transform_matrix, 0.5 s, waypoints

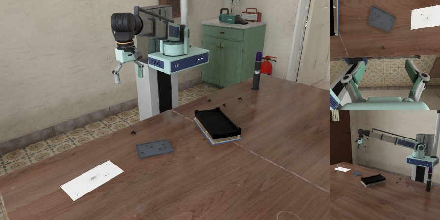R 478 -593 287, 0 0 -100, 0 -100 0, 96. Base. Camera 1396 -1096 658, -72 53 -44, 61 79 -5
matrix: 1.000 0.000 0.002 0.478 0.000 -1.000 0.000 -0.593 0.002 0.000 -1.000 0.287; gripper: 0.096
base: 0.000 0.000 0.000

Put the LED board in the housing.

matrix: 1.000 0.009 0.002 0.489 0.009 -1.000 0.000 -0.618 0.002 0.000 -1.000 0.270; gripper: 0.088
